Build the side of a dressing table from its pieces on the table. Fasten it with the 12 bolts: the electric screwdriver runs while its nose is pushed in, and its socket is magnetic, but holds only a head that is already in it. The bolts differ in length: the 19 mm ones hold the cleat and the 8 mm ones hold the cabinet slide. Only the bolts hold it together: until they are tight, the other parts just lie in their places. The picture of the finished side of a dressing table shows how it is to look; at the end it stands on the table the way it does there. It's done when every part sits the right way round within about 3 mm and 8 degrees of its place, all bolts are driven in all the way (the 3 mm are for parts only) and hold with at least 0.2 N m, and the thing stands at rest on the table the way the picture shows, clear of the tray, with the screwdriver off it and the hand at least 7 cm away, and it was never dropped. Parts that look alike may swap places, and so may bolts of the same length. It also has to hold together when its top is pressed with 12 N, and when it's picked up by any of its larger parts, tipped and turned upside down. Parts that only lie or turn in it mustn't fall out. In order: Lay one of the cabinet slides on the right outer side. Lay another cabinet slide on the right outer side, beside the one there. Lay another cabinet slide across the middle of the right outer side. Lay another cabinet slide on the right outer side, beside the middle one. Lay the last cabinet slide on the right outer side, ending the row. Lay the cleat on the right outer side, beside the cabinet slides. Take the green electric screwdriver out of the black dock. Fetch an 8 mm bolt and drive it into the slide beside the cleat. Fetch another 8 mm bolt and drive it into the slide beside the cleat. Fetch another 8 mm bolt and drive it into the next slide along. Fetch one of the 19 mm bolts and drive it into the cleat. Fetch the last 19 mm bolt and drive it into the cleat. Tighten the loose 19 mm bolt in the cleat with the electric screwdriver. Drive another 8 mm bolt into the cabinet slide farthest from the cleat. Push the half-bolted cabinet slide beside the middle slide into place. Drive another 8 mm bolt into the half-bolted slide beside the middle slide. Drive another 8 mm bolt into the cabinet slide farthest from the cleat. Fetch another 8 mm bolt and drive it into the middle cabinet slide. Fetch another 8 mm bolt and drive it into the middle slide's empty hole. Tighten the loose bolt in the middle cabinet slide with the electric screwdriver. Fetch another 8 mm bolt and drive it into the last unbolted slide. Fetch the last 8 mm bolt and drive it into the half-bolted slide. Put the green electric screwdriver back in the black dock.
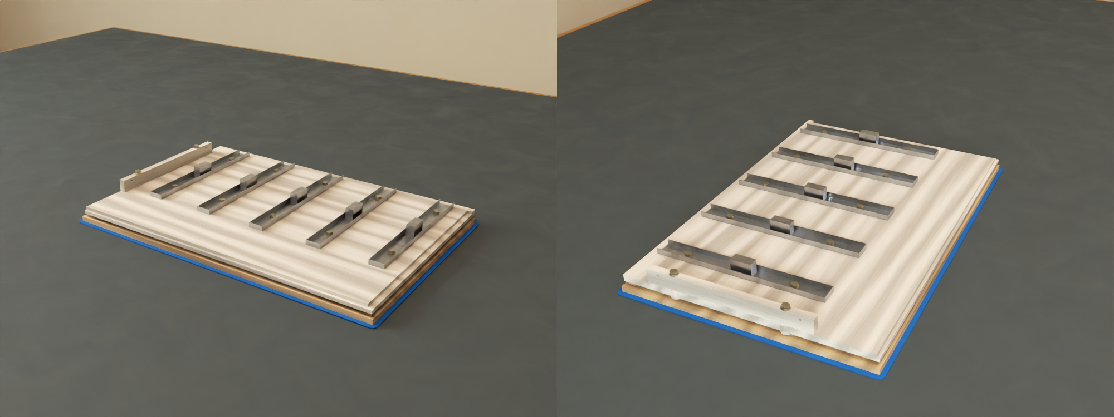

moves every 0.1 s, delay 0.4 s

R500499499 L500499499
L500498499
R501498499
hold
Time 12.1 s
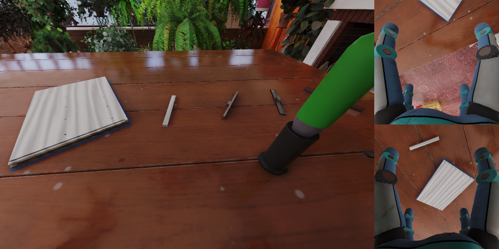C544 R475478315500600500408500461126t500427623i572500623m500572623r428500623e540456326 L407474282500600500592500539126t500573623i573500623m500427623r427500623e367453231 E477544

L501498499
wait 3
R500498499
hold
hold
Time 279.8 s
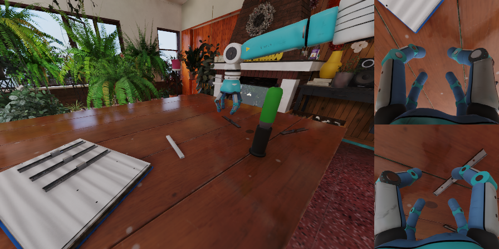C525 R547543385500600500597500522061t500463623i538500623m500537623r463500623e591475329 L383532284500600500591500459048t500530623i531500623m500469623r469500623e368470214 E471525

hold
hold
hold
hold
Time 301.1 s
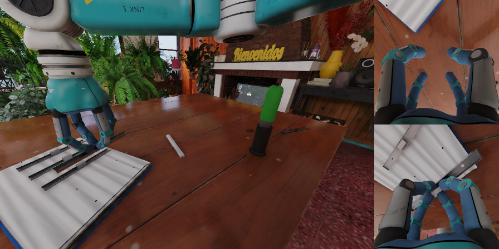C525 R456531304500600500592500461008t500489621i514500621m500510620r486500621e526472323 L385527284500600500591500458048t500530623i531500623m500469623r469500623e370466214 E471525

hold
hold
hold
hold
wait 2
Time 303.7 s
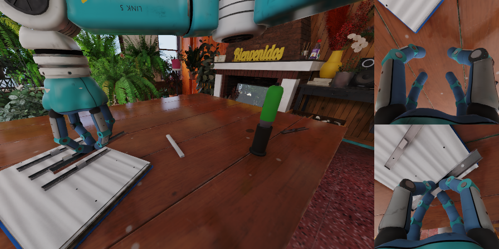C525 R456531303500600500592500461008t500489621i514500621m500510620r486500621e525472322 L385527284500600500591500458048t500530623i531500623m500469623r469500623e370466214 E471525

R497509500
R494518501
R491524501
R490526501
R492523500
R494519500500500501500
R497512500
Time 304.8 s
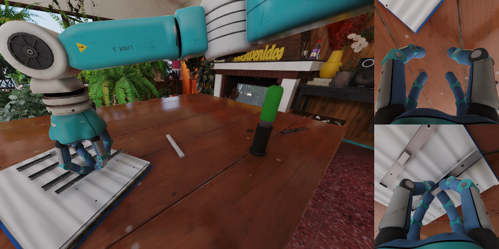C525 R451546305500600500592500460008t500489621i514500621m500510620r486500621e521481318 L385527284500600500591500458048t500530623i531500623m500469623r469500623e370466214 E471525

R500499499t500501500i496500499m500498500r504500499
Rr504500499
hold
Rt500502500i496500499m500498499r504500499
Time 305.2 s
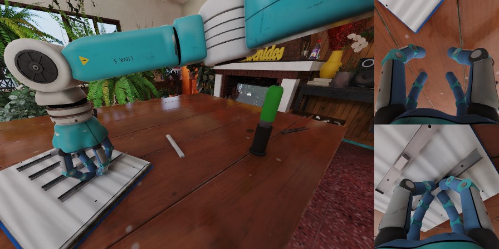C525 R450550304500600500592500460008t500489621i513500621m500510620r487500621e520483317 L385527284500600500591500458048t500530623i531500623m500469623r469500623e370466214 E471525

hold
hold
Ri496500498
hold
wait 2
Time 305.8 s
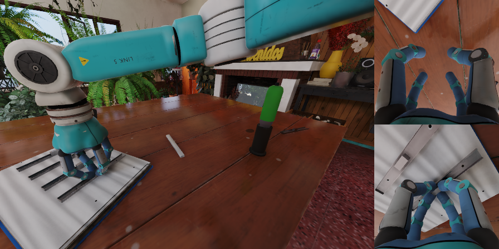C525 R450550304500600500592500460005t500490621i511500621m500509620r489500621e520483317 L385527284500600500591500458048t500530623i531500623m500469623r469500623e370466214 E471525

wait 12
Ri498500499m500499499r502500499
Rt500501500i499500500m500499500r501500500
Rt500498500i501500500m500501500r499500500
Rt500497500i503500500m500503500r497500500
Rt500495500i504500500m500505500r496500500
Rt500491501i508500501m500509502r492500501
Rt500484501i516500501m500517502r483500501
Rt500485501i514500501m500516502r486500501
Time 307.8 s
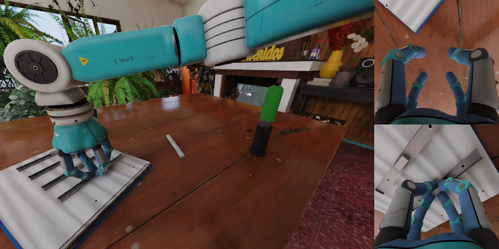C525 R450550304500600500592500460007t500489621i512500621m500509620r488500621e520483317 L385527284500600500591500458048t500530623i531500623m500469623r469500623e370466214 E471525

Ri511500501r489500501
Rm500506501
Rm500503501
Ri503500501
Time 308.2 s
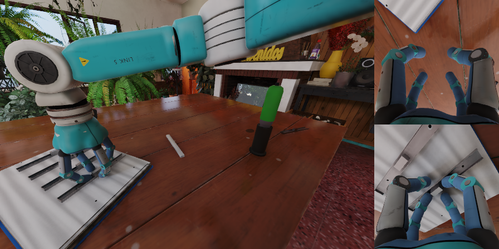C525 R450550304500600500592500460031t500476622i522500622m500521622r477500622e520483317 L385527284500600500591500458048t500530623i531500623m500469623r469500623e370466214 E471525

Ri503500501
Rm500502500
R501497500
R501490500i503500501m500501500
R501485499i501500500
R500485499i499500500
R500489499
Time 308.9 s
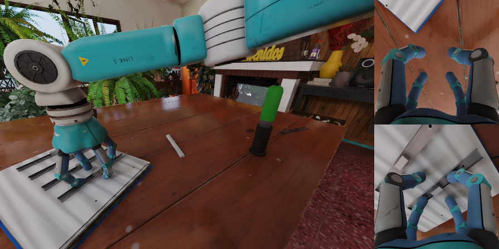C525 R450550304500600500592500460047t500470623i530500623m500530623r470500623e520483317 L385527284500600500591500458048t500530623i531500623m500469623r469500623e370466214 E471525

hold
hold
hold
hold
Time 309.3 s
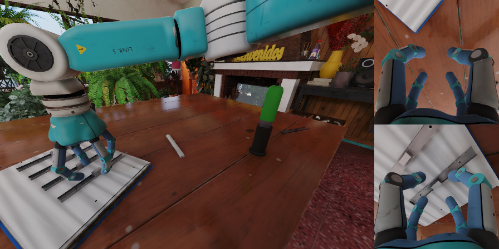C525 R450545304500600500592500460048t500470623i532500624m500531623r470500623e521480318 L385527284500600500591500458048t500530623i531500623m500469623r469500623e370466214 E471525

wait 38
R501497499
R501488499
R500477500
R500464500
R500453499
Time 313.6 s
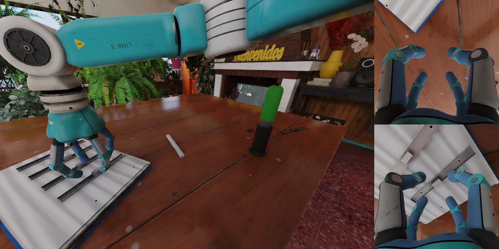C525 R450544304500600500592500461048t500470623i531500623m500531623r470500623e521480318 L385527284500600500591500458048t500530623i531500623m500469623r469500623e370466214 E471525

R501447499
R501445499
R502446500
R505447500t500496501i504500500m500503500r496500501
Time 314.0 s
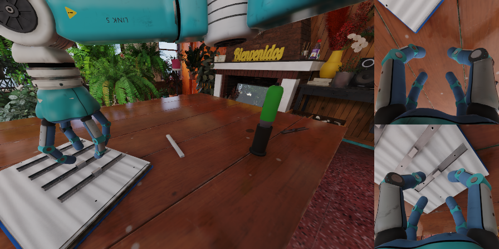C525 R450532304500600500592500460048t500470623i531500623m500531623r470500623e521475319 L385527284500600500591500458048t500530623i531500623m500469623r469500623e370466214 E471525

R517456505500503500500t500493501i507500500m500507500r492500501
R532467511500505500500t500493500r493500500
R543481516500507500500
R548493517500508499500
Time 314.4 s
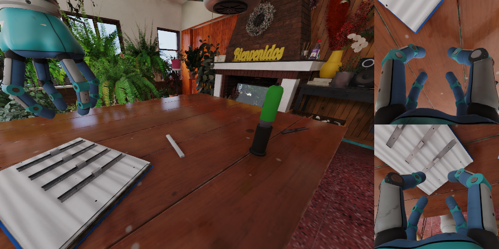C525 R451509304500600500592500460048t500470623i531500623m500531623r470500623e521462320 L385527284500600500591500458048t500530623i531500623m500469623r469500623e370466214 E471525

R550499517500508499500
R550499517500507500500
R549498517499507500500
R549498518499508499500
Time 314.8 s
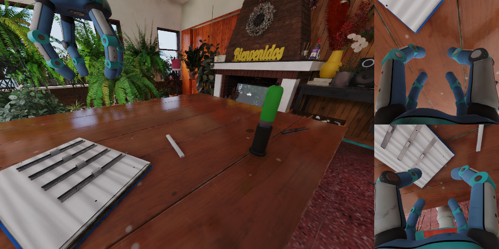C525 R465497310499600500588501453062t500462623i537500624m500537623r463500623e533454325 L385527284500600500591500458048t500530623i531500623m500469623r469500623e370466214 E471525

R550499518500508499500
R552498518500507500500
R551498517500507500500
R550498517500508499500
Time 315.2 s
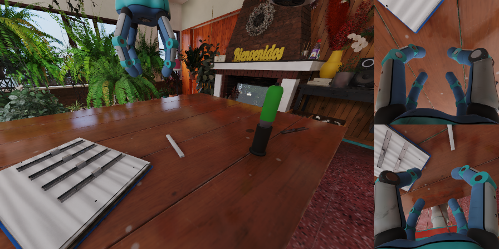C525 R487497318499600500582500443063t500462623i538500624m500538623r462500623e555455331 L385527284500600500591500458048t500530623i531500623m500469623r469500623e370466214 E471525

R550499517500508499500
R550499518500507500500
R551498518500507500500
R552497518500508499500
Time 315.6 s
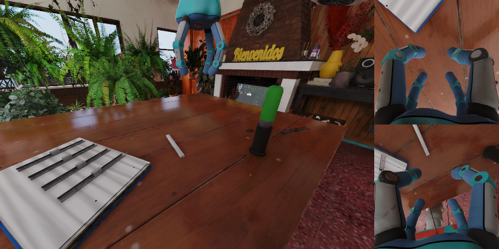C525 R510497326499600500575500434063t500462623i538500624m500538623r462500623e579455331 L385527284500600500591500458048t500530623i531500623m500469623r469500623e370466214 E471525

R551498518500508499500
R550499518500507500500e537489471
R550499518500507500500
R551498518500508500500
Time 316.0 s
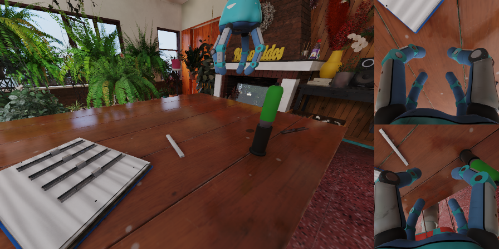C525 R532497334500600500567500425063t500462623i538500624m500538623r462500623e601454323 L385527284500600500591500458048t500530623i531500623m500469623r469500623e370466214 E471525

R551498517500508500500
R551497517501508500500
R551498517500508499500
R551498518500507499500
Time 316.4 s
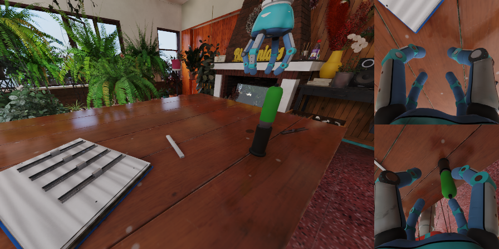C525 R552502342500600500558500419063t500462623i538500624m500538623r462500623e616454311 L383531284500600500591500459048t500530623i531500623m500469623r469500623e368470214 E471525

R550498518500507500500
R550498518500508500500
R551498518501508500500
R550499517501507499500
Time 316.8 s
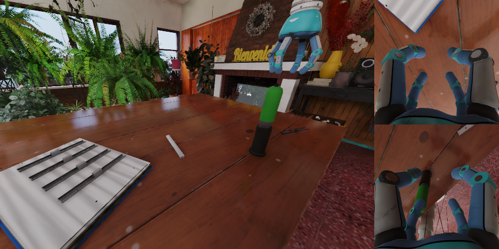C525 R575501350500600499548500412063t500462623i538500624m500538623r462500623e625450299 L383531284500600500591500459048t500530623i531500623m500469623r469500623e368470214 E471525

R544505515500507499500
R536512513500506500500
R524521509500504500500
R513527504
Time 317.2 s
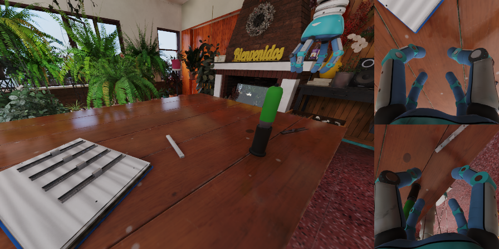C525 R597501358499600500537500407063t500462623i538500624m500538623r462500623e628448293 L383531284500600500591500459048t500530623i531500623m500469623r469500623e368470214 E471525

R505530501
R501532500
R501532500
R502531500
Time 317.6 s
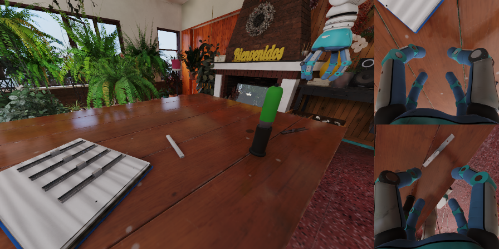C525 R611509363500600499530499405063t500462623i538500624m500538623r462500623e628449293 L383531284500600500591500459048t500530623i531500623m500469623r469500623e368470214 E471525

R500532499
R499533500
R500532500
R501531499
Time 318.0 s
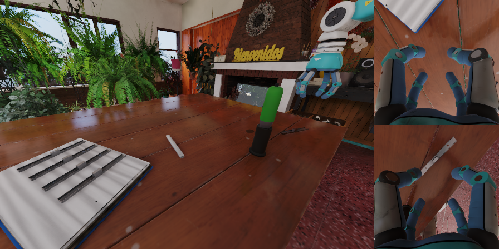C525 R612523364500600499530499405063t500462623i538500624m500538623r462500623e628451295 L383531284500600500591500459048t500530623i531500623m500469623r469500623e368470214 E471525

R500525499
R500518499
R500509499e498500503
hold
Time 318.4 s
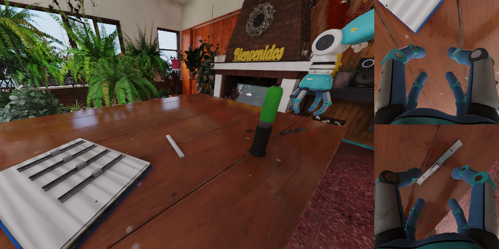C525 R612538364500600499530499405063t500462623i538500624m500538623r462500623e627456299 L383531284500600500591500459048t500530623i531500623m500469623r469500623e368470214 E471525

hold
hold
hold
hold
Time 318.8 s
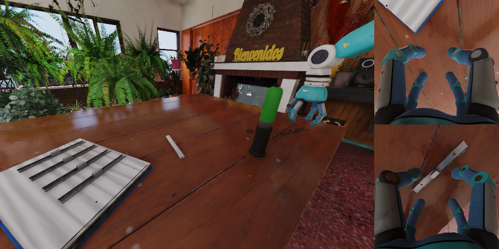C525 R612546364500600499530499405063t500462623i538500624m500538623r462500623e626459301 L383532284500600500591500459048t500530623i531500623m500469623r469500623e368470214 E471525

hold
hold
hold
hold
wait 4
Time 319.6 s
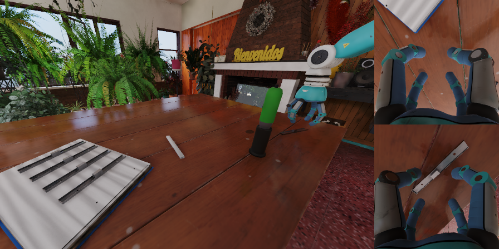C525 R611546364500600499530500405063t500462623i538500624m500538623r462500623e626459301 L383532284500600500591500459048t500530623i531500623m500469623r469500623e368470214 E471525

hold
hold
hold
hold
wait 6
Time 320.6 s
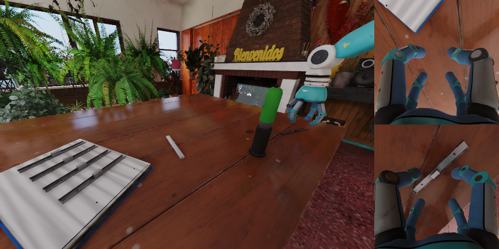C525 R611546364500600499530500405063t500462623i538500624m500538623r462500623e626459301 L383532284500600500591500459048t500530623i531500623m500469623r469500623e368470214 E471525

hold
hold
hold
hold
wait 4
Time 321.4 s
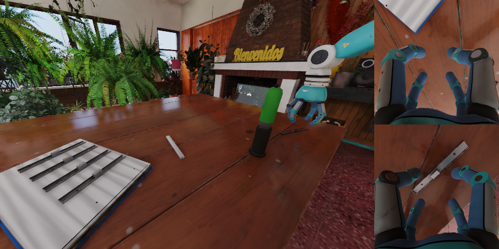C525 R611546364500600499530500405063t500462623i538500624m500538623r462500623e626459301 L383532284500600500591500459048t500530623i531500623m500469623r469500623e368470214 E471525

hold
hold
hold
hold
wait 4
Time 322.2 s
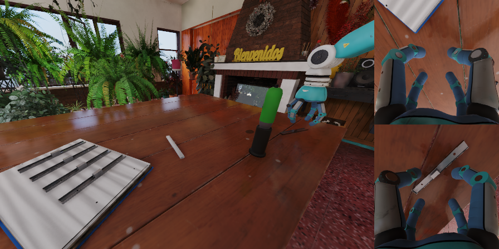C525 R611546364500600499530500405063t500462623i538500624m500538623r462500623e626459301 L383532284500600500591500459048t500530623i531500623m500469623r469500623e368470214 E471525

hold
hold
hold
hold
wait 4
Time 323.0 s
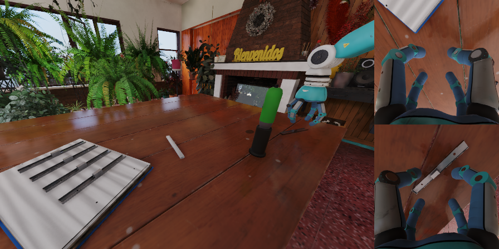C525 R611546364500600499530500405063t500462623i538500624m500538623r462500623e626459301 L383532284500600500591500459048t500530623i531500623m500469623r469500623e368470214 E471525

hold
hold
hold
hold
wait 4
